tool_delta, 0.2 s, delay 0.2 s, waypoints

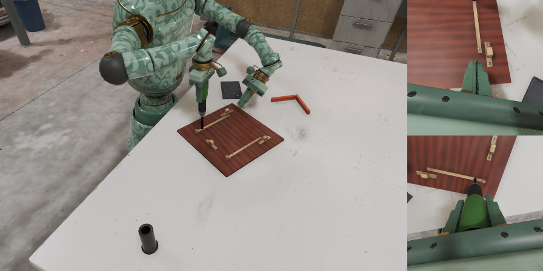R -3 616 889, -1 100 0, -44 0 -90, 36. L 164 732 1000, -57 74 -36, -39 14 91, 2. Base. Camera 792, 0 68 74, 100 0 0

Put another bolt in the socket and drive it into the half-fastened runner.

R500500503502500500464 L496491516501504478498 B500500500
